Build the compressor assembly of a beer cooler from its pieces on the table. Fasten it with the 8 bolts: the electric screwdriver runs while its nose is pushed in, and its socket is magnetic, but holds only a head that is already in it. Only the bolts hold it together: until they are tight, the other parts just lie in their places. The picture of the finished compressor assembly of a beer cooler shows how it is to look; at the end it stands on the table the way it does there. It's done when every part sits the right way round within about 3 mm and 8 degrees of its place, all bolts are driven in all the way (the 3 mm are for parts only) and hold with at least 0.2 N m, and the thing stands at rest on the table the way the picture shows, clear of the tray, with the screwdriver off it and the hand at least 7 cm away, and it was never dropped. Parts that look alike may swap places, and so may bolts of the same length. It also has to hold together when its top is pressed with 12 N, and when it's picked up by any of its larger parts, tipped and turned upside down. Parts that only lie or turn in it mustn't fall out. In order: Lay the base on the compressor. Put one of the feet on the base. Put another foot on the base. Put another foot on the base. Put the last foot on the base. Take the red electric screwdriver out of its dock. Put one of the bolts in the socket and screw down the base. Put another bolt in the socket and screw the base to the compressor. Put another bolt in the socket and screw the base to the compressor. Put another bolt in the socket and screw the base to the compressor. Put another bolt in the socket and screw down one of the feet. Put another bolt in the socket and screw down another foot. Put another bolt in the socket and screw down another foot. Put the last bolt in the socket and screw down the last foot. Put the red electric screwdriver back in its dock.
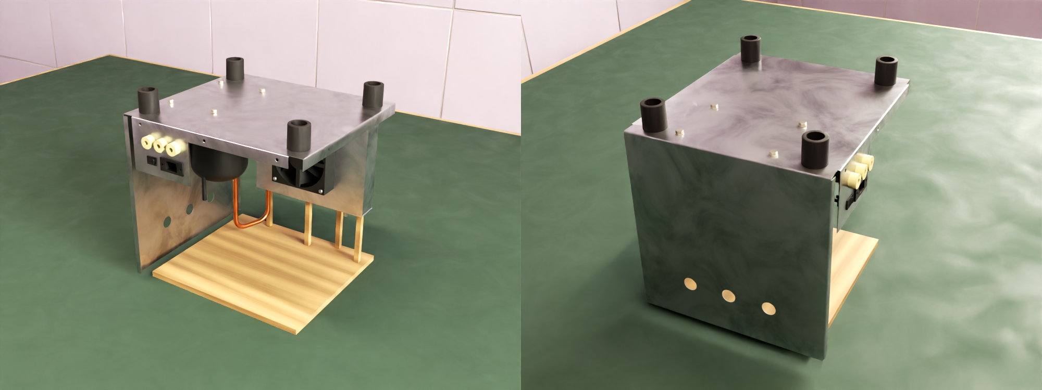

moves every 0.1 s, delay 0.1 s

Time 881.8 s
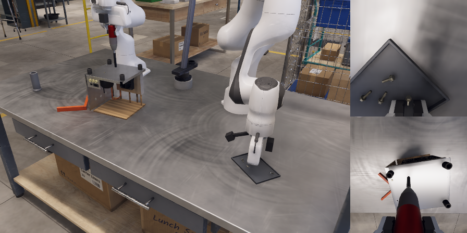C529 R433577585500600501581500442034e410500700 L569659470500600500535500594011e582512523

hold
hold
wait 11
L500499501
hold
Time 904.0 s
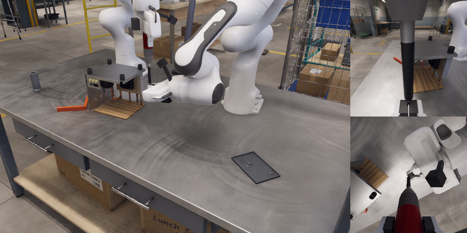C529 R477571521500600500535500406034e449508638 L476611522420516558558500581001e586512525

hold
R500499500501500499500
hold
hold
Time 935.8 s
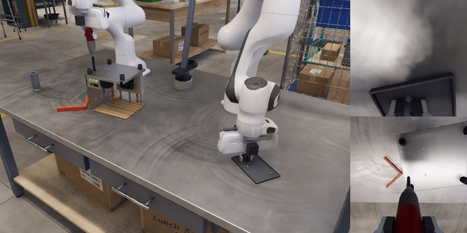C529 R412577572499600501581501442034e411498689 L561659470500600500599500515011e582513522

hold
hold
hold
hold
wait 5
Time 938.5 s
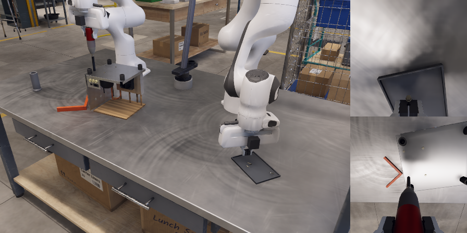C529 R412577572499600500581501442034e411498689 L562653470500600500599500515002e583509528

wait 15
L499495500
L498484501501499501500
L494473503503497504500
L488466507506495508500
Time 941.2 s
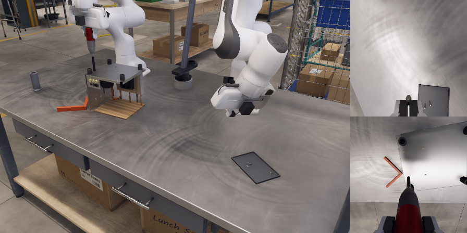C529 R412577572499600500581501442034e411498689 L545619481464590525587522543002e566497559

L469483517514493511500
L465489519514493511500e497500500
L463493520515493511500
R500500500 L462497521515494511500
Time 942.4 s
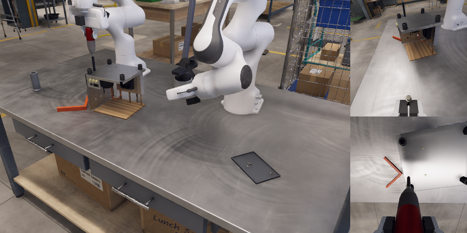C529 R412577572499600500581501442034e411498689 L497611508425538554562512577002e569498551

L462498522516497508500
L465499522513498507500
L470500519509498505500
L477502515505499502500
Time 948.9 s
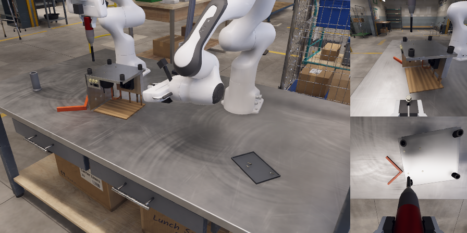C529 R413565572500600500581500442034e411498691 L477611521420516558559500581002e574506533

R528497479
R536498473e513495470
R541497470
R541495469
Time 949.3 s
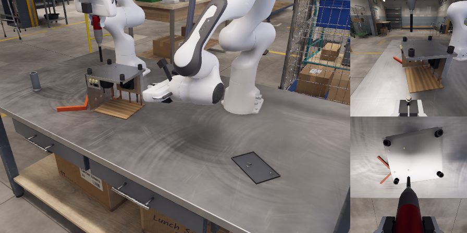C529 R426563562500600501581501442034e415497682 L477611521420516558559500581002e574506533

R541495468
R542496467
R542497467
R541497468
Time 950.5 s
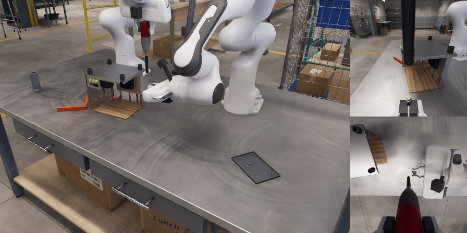C529 R476562522500600501581501442034e448507639 L477611521420516558559500581002e574506533

R500512498
hold
hold
hold
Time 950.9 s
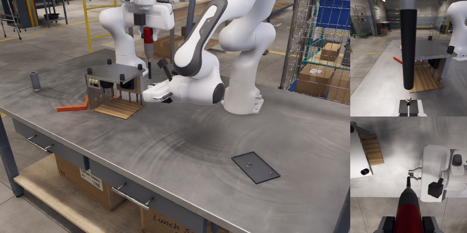C529 R477566521500600500581500442034e450509638 L477611521420516558558500581002e574506533

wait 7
R500500500
hold
hold
hold
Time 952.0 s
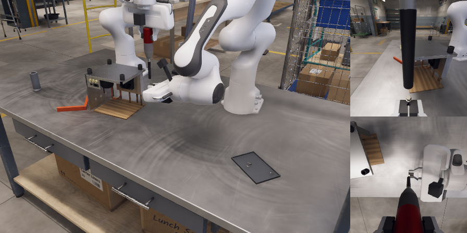C529 R477566521500600500581500442034e450509638 L477611521420516558559500581002e574506533

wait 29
R500499500500502500500
R501500499500506500500
R501502499500510500500
R501504500500513500500
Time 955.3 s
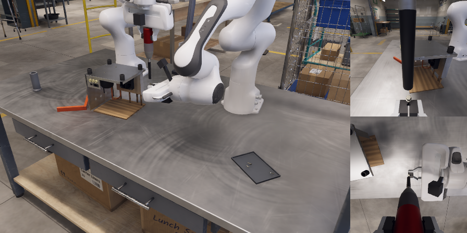C529 R477566521500600500578500437034e450509638 L477611521420516558559500581002e574506533

R500504500500515500500
R501504500500515500500
R501504500500515500500
R501504500500516500500
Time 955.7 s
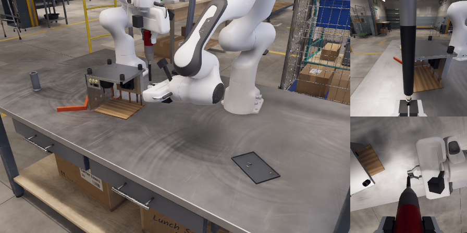C529 R477568521500600501561500421034e450509637 L477611521420516558559500581002e574506533

R500503500500516500500
R500503500500515500500
R500502500500512500500
R500501500500508500500
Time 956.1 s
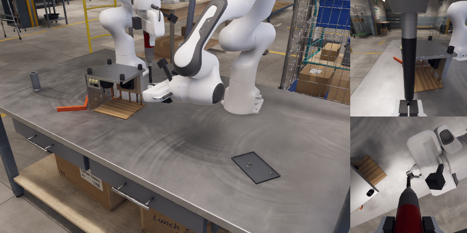C529 R478570521500600500541500409034e451509638 L477611521420516558559500581002e574506533

R500500501500491500500
R500500501500467500500
R500499500500452500500
R499499500500449500500
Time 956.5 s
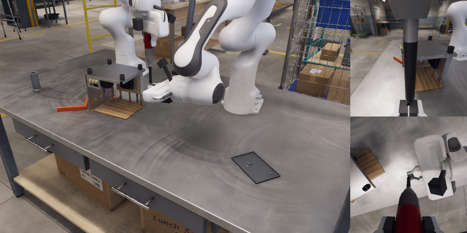C529 R478571521500600501565501424034e450509638 L477611521420516558559500581002e574506533

R499499500500449500500
R499500500500449500500
R500500500500476500500e501500501
R500499501500519500500
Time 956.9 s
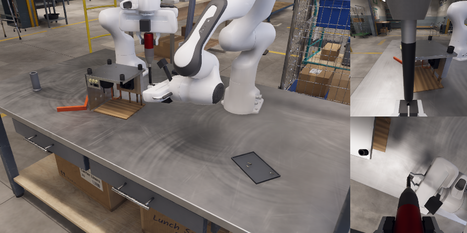C529 R477571521499600501599501488034e448509637 L477611521420516558559500581002e574506533

R501499500500546500500
R501500500500552500500
R501500500500551500500
R501499500500551499500
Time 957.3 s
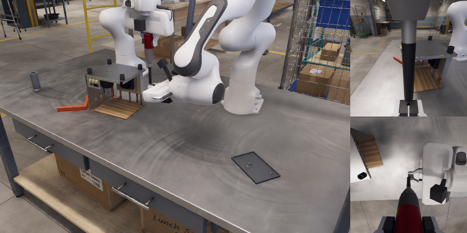C529 R478571521499600500571501430034e450509637 L477611521420516558559500581002e574506533

R500499500501537499500
R501500500501515499500
L500500500
hold
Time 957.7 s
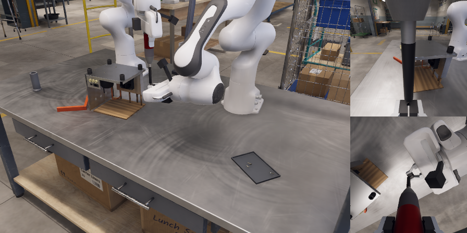C529 R478571521500600500536500407034e451509638 L477611521420516558559500581002e574506533

hold
R500499500
hold
R500499500500501499500
hold
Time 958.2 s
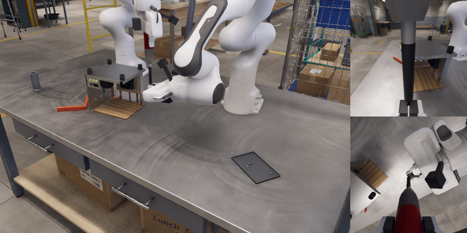C529 R478571521500600500536500407034e451509637 L477611521420516558559500581002e574505533

hold
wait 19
R500498501500498499500
R500498501500482499500
R500498501501461499500e500500500
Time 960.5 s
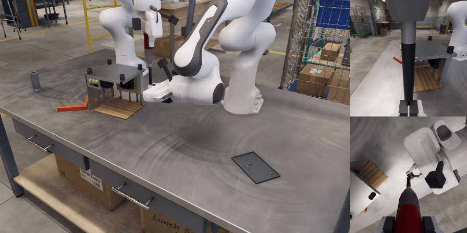C529 R478571521500600500537500407034e451509638 L477611521420516558559500581002e574506533

R499499500501450500500
R499499499500449500500
R499499500499450500500
R500500500499452500500
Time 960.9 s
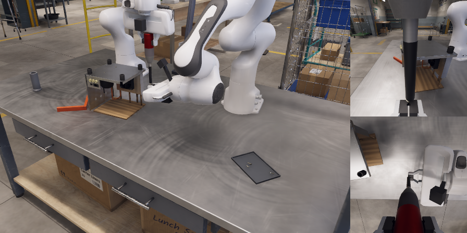C529 R477570521500600501587500451034e450509637 L477611521420516558559500581002e574505533

R500499500500484500500
R500499500500527500500
R500499500500549500500
R501500500500551500500
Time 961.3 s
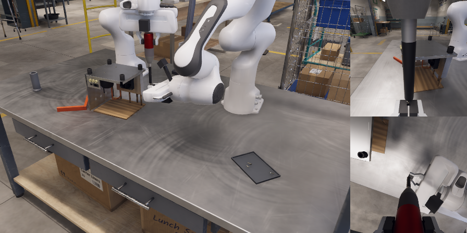C529 R477570521500600501595500469034e449509637 L477611521420516558559500581002e574506533

R501500499500550500500
R501500500500550500500e507502501
R500500500500534499500
R500500500500513500500
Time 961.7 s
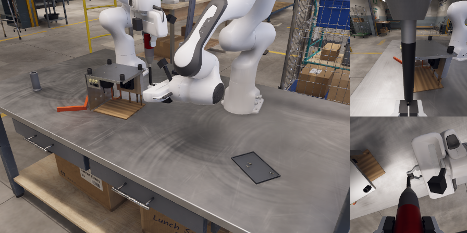C529 R478571521500600500546500411034e451509638 L477611521420516558559500581002e574506533

hold
hold
hold
hold
hold
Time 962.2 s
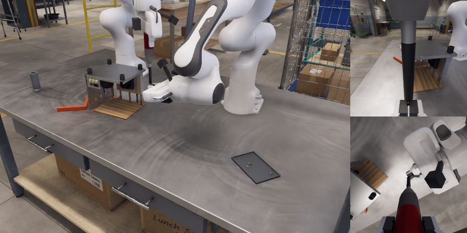C529 R478571521500600500535500406034e451509638 L477611521420516558559500581002e574506533

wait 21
R500499500
R500496500
hold
R500499500
R500501500500490500500
R500501500500469500500
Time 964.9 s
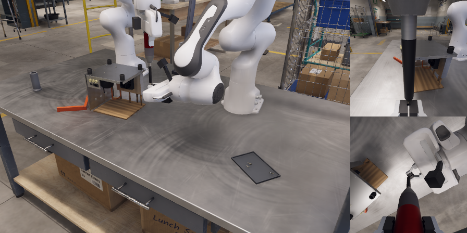C529 R478570521500600500535500406034e451509638 L477611521420516558559500581002e574505533

R500499500500453499500
R500499500500449499500
R500499500500449500500
R500500500500448500500
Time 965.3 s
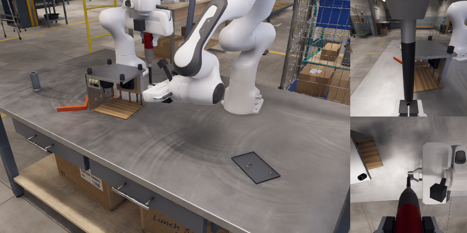C529 R477571521500600501582500443034e450509637 L477611521420516558559500581002e574505533

R499499500500468500500
R500499501500511500500
R500499501500543500500e506500503
R500500500500551500500
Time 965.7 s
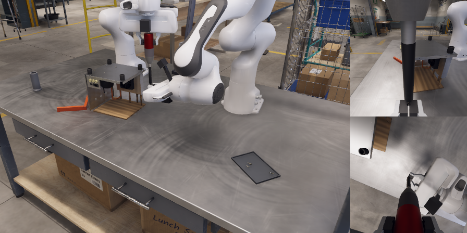C529 R477571521500600501597501477034e448509637 L477611521420516558559500581001e574506533

R501500500500550500500
R501500500500551500500
R501500500500542500500
R500500500500521500500
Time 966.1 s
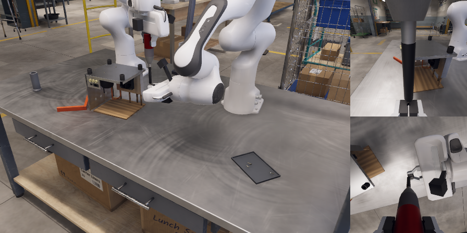C529 R477571521500600500552500415034e451509638 L477611521420516558559500581001e574506533

hold
hold
hold
hold
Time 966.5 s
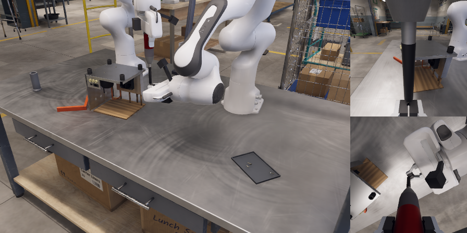C529 R477571521500600500536500407034e451509638 L477611521420516558559500581002e574506533

hold
R500499500501501499500
hold
hold
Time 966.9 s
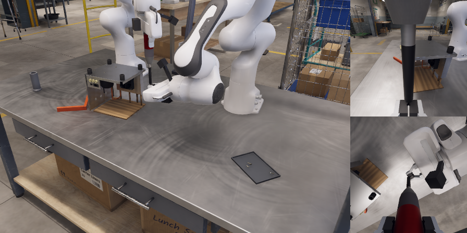C529 R477571521500600501535500406034e451509638 L477611521420516558559500581002e574505533

R501499500500500500500
hold
hold
hold
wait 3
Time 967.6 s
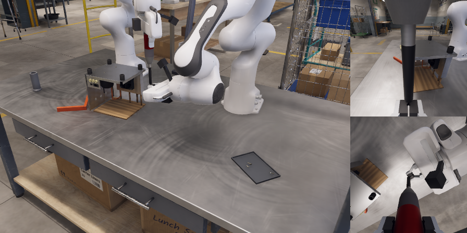C529 R477571521500600500535500406034e451509638 L477611521420516558559500581002e574505533

hold
hold
hold
hold
hold
hold
hold
hold
hold
hold
hold
hold
hold
hold
hold
hold
hold
hold
hold
hold
hold
hold
hold
hold
hold
hold
R500500500
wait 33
L500500500500500500514
L500500500500500500510
hold
hold
R499499500
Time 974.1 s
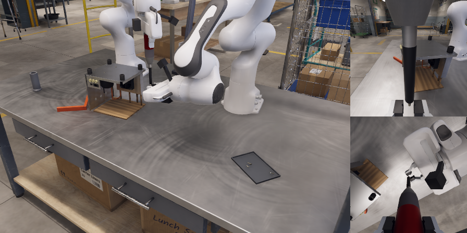C529 R478571521500600501535501406034e451509638 L477611521420516558559500581012e574506533

hold
hold
R500495500
R500492500
R500490500
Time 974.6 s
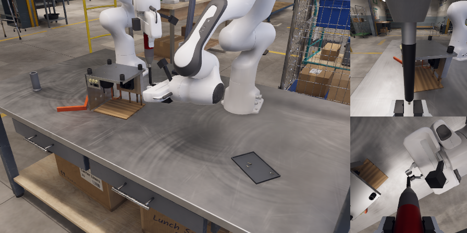C529 R477570521500600501535500406034e451509638 L477611521420516558559500581012e574506533

R500491500
R500494500
hold
hold
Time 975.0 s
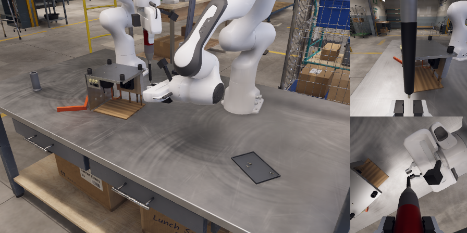C529 R477568521500600501535500406034e451509638 L477611521420516558559500581012e574506533

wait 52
R499496502 L504500497
R497489505500499500500 L512499491500500499500
R491486513500497500500 L523502484499500496500e506496507
R481491526500494500500 L532509479497499490500
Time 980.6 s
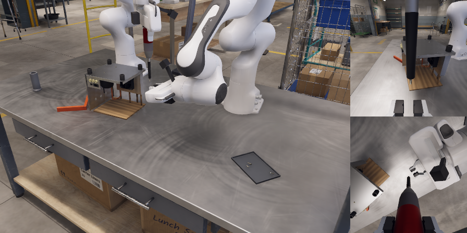C529 R476565523500600500536500407034e450508639 L480611519420517558559499581012e574505534

R473496537500492500500 L538515475495498485500
R470497541500491500500 L541516473494499483500
R470497542500490500500 L542517472494498482500
R469498542501490500500 L542517472494498482500
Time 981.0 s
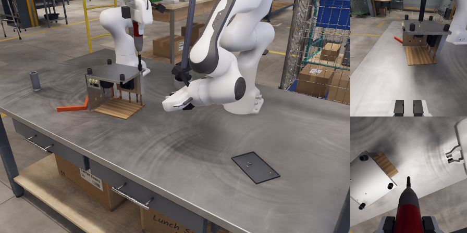C529 R465564538500600500547500412034e439500652 L497617508425538554556493583012e575502540

R469498542501491500500 L541516473494498482500
R470498542501491500500e462496537 L542515472494497482500
R471497541501491500500 L542514471493496482500
R470498541501491500500 L543515471493496483500
